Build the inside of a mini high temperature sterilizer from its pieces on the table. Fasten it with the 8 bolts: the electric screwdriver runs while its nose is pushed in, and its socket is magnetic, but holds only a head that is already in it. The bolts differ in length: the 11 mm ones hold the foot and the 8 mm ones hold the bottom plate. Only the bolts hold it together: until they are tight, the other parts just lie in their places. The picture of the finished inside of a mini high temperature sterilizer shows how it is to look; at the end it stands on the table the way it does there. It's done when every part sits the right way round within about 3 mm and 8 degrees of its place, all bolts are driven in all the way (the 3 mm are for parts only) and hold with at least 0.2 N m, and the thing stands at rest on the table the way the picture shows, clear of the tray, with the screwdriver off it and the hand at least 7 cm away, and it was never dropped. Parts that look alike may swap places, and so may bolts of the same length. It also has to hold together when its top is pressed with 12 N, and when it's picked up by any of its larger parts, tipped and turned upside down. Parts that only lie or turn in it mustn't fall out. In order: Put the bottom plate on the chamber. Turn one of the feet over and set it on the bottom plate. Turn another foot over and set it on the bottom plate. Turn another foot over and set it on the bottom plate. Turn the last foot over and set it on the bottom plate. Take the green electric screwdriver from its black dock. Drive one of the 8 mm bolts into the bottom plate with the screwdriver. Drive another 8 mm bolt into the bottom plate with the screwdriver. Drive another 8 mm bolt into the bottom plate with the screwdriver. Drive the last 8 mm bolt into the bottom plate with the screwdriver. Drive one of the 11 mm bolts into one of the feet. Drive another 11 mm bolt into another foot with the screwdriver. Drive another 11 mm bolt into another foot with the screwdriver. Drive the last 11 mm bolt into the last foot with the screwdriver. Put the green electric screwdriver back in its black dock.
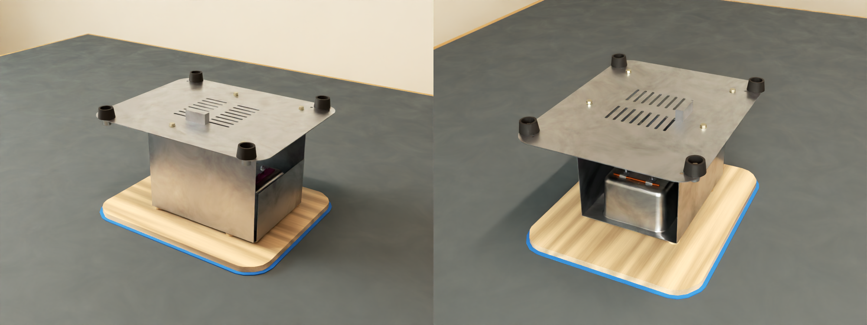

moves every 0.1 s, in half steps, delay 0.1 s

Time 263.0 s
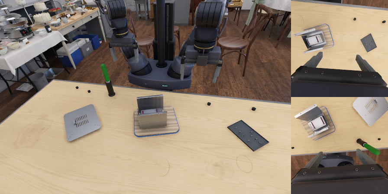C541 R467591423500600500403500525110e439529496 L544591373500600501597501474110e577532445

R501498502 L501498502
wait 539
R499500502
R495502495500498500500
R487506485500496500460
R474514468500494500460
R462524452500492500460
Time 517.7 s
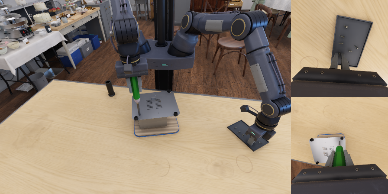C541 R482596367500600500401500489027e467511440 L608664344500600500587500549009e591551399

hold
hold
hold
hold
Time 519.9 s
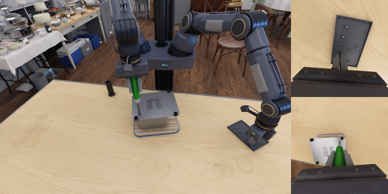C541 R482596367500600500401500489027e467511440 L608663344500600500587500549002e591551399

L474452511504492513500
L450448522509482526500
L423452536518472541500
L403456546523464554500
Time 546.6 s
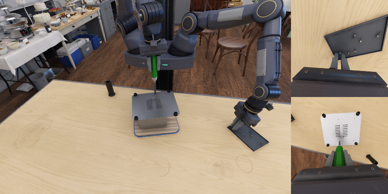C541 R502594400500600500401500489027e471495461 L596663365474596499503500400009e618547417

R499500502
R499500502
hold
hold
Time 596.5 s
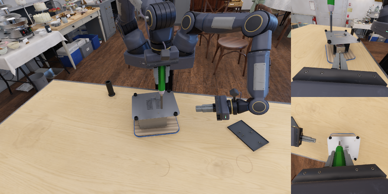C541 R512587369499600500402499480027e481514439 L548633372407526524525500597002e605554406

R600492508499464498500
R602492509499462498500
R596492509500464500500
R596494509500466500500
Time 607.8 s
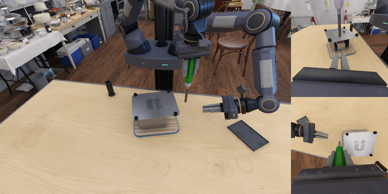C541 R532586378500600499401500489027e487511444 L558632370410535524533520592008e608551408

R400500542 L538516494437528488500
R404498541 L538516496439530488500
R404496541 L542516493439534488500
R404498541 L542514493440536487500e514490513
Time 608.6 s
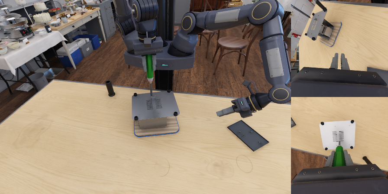C541 R492588393500600499401500489027e462495460 L575639366429568519571567524008e612545413

R435498526 L544516494450548485500
R458498520 L544514494452550484500
R475498513 L544514494456552483500
L543516492458554483500
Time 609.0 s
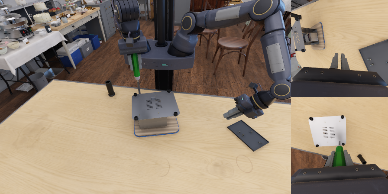C541 R481588398500600500401500489027e457493464 L584642364443581516577559474008e613542415

L542514493460556484500
L540512493464558483500
L542510495466560480500
L538510494469558479500
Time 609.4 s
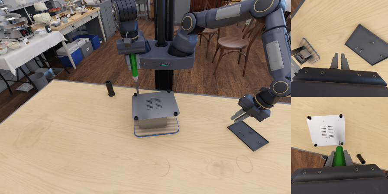C541 R480588398499600500401499489027e456493464 L594646362461592511560534428008e613541416

L542510493471562479500
L541510491475562478500
L543510492477562477500
L542512493481562478500
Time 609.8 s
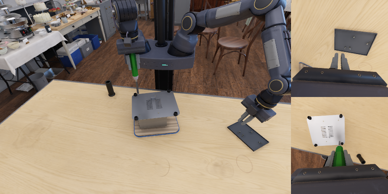C541 R480588398499600500401499489027e456493464 L601648361478597507530514406008e613539416

L542512493483562478500
L535516492488556478500
L529518494491544482500
L520522499494532487500
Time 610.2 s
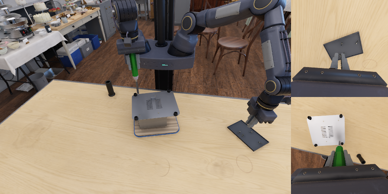C541 R480588398499600500401499489027e456493464 L610652359495600502489502401008e612540415

L511522501496518493500
L503516503
L501508502
hold
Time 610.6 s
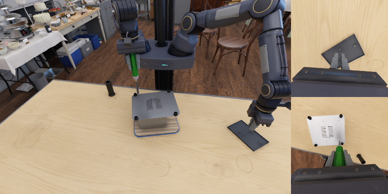C541 R480588398499600500401499489027e456493464 L612656358499600500478500402008e612542414

hold
L499498502
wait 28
R499498502 L499500502
R497504505 L499504502
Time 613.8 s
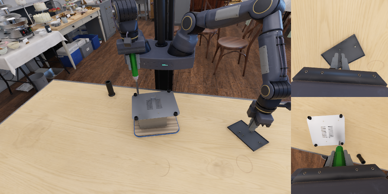C541 R480588398499600500401499489027e456493464 L612657358499600500478500402008e612542414

R497510505 L501512502500502500500
R497516505 L501522502
R497516505 L501526502500502500500
R498514507 L500522500
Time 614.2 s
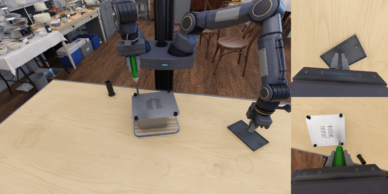C541 R480592399499600500401499489027e457494463 L612661358499600500477500403008e612545413

R499508504 L498516501
R499504502 L499510502
R499502502 L499506502
R499502502
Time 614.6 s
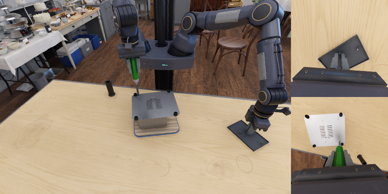C541 R480593399499600500401499489027e457494462 L612664358499600500477500403008e612548412

R499502502 L499500502
hold
R499500502
hold
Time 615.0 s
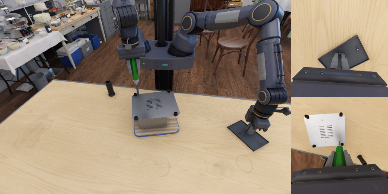C541 R480594399500600500401500489027e457494462 L612664358499600500477500403008e612548412

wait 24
R497498503
R496498501
R496500501
R496502501
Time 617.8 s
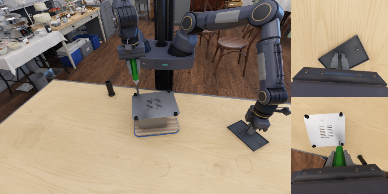C541 R480594399500600500401500489027e457494462 L612664358499600500477500403008e612548412

R499506502
R499506502
R499508502
hold
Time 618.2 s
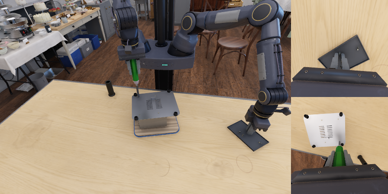C541 R480595399500600500401500489027e457495461 L612664358499600500477500403008e612548412

R497508503
hold
hold
R497506503
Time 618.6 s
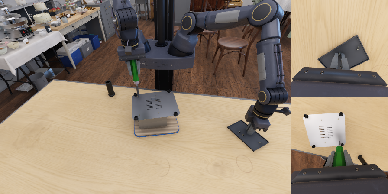C541 R480596398500600500401500489027e457495461 L612664358499600500477500403008e612548412

hold
hold
hold
R497506503
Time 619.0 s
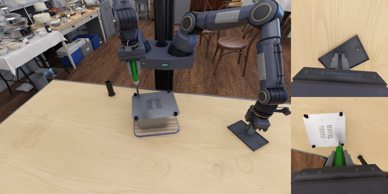C541 R480596399500600500401500489027e457495461 L612664358499600500477500403008e612548412

hold
hold
hold
R499506502
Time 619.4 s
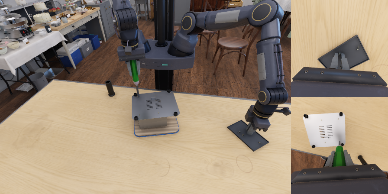C541 R480596399500600500401500489027e457495461 L612664358499600500477500403008e612548412

hold
hold
R497506503
hold
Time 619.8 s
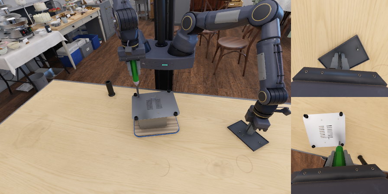C541 R480596398500600500401500489027e457495461 L612664358499600500477500403008e612548412

R499506502
R499506502
hold
R497506503
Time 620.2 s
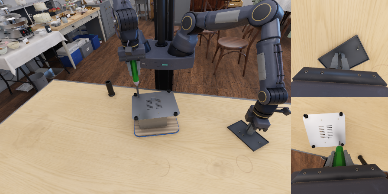C541 R480596398500600500401500489027e457495461 L612664358499600500477500403008e612548412

hold
R497506503
hold
R497508503
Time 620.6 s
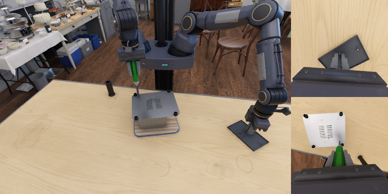C541 R480596398500600500401500489027e457495461 L612664358499600500477500403008e612548412

R497508505
hold
hold
hold
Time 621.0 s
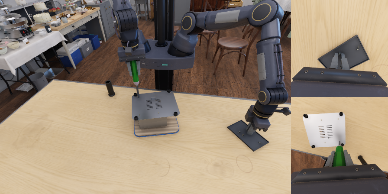C541 R480597399500600500401500489027e457495461 L612664358499600500477500403008e612548412

hold
hold
hold
hold
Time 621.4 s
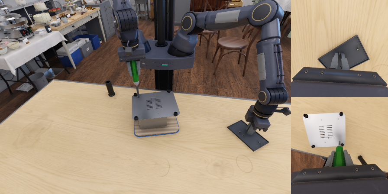C541 R480597399500600500401500489027e457495461 L612664358499600500477500403008e612548412

L499502502500500500492
hold
hold
hold
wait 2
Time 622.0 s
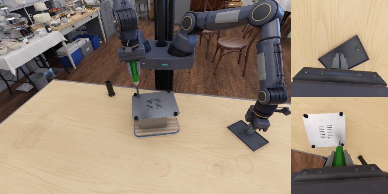C541 R480597399500600500401500489027e457495461 L612664358499600500477500403002e612548412

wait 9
L499494502
L499484502
L495470504501494502500
L489456505502486506500
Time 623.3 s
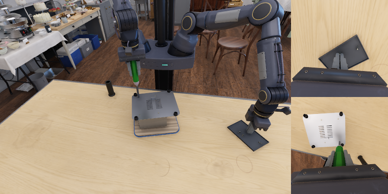C541 R480597399500600500401500489027e457495461 L612661358499600501479500402002e612546413

L475458509505472511500
L464468514509454518500
L454478515513442523500
L454484515515438525500
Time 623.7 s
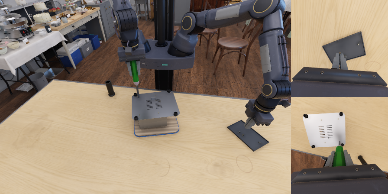C541 R480597399500600500401500489027e457495461 L604654361484599505513507401002e613542415

L450484516519438524500
L450484516523440523500
L450484514525440522500
L450484514529440521500
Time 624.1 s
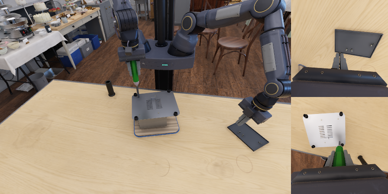C541 R480597399500600500401500489027e457495461 L596651363468594509547524415002e613542415

L452482515533440520500
L454482515534442520500
L454482515536444519500
L452482515539446520500
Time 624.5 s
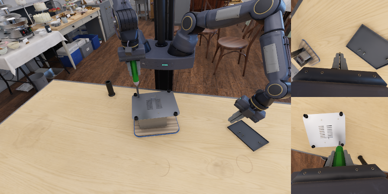C541 R480597399500600500401500489027e457495461 L586648366450585514571550450002e613544415

L454480515542448517500
L454480515544450517500
L452480513548450516500
L452482515550454515500
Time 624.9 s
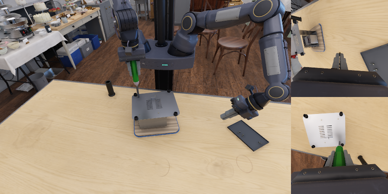C541 R480597399500600500401500489027e457495461 L577644368434573518574567497002e613546413

L452480515552456515500
L453480517552458515500
L452478515556460516500e500520494
L454478515558464515500
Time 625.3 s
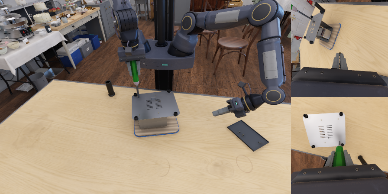C541 R480596399500600500401500489027e457495461 L567640371421558521561567543002e612548412

L456480512560466515500
L456482512560470513500
L454480515561472512500
L454478515563474512500
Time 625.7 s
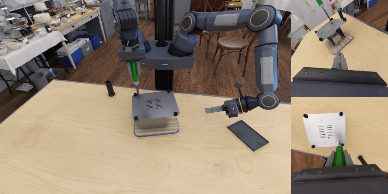C541 R480597399500600500401500489027e457495461 L558637373411540524541543580002e610552410

L458480514563478512500
L460480513563482510500
L468482511550488509500
L475486509535492507500
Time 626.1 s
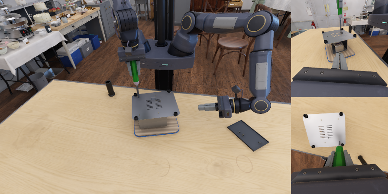C541 R480597399500600500401500489027e457495461 L550633376406523525528507596002e608556407

L487492506518494503500
L495498504506498500500
hold
L499498502
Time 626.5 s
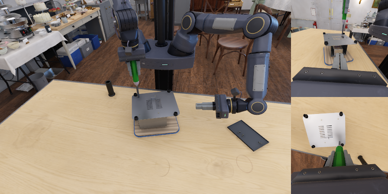C541 R480597399500600500401500489027e457495461 L549632376405519525525499597002e608557407

hold
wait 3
R497504503
R497502503
R497494503
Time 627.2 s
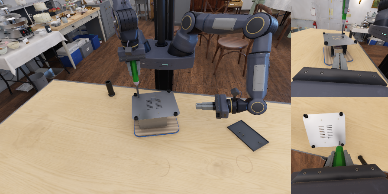C541 R480596399500600500401500489027e457495461 L549632376405519525525500597002e608557407

R497486503
R501474502
R506456500499498502500
R526456495498494501500
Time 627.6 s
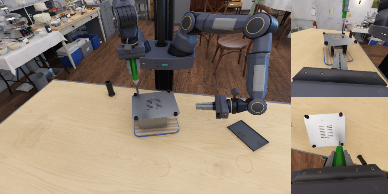C541 R480592398499600500401499489027e457494463 L549632376405519525525500597002e608556407

R547466489500488500500
R567482481502484499500
R584490473500482500500
R591496471500480500500
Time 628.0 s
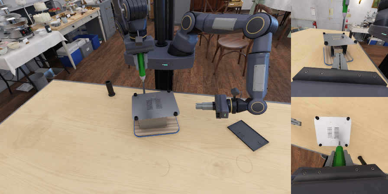C541 R493587394499600500402499479027e463495459 L549632376405519525525500597002e608557407

R594498472500478500500
R598496471499478498500
R597494469498478499500
R597492469498478499500
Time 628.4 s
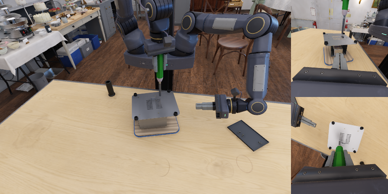C541 R513587387499600500407499464027e474502451 L549632376405519525525500597002e608556407

R596494471500478500500
R596494471500480500500
R597494469499478498500
R593494468498480499500
